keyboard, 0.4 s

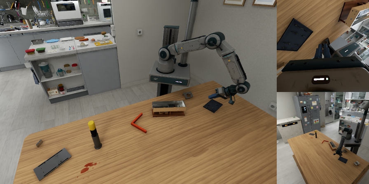R 546 690 866, -53 71 45, -84 -52 -16, 6. Base. Camera 811, -1 59 81, 100 2 0

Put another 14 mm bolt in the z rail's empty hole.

> a64 r4 s9 k20 e16 j7 x6
